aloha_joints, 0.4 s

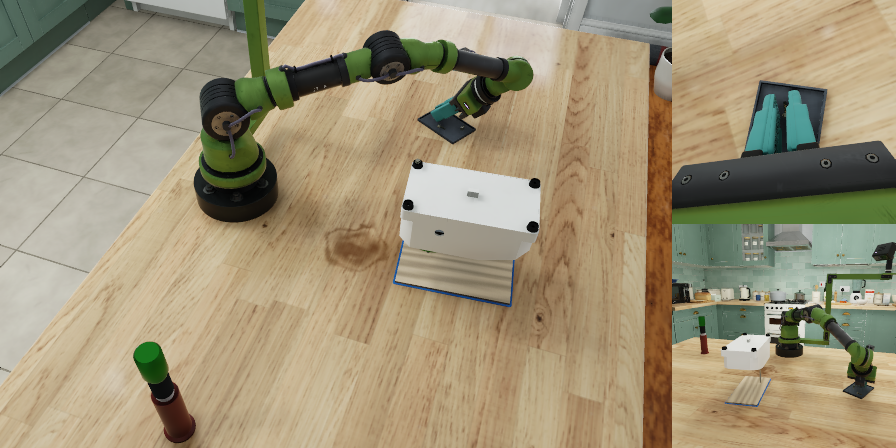R joints -31 73 12 41 -19 118 7, 342 379 26, -67 14 -73, 21 98 -1, 12. Camera 497 -789 904, -22 63 -74, 94 34 0
[-0.550, 1.269, 0.201, 0.721, -0.331, 2.056, 0.125, 0.13]

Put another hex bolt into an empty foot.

[-0.550, 1.281, 0.201, 0.717, -0.328, 2.049, 0.125, 0.08]
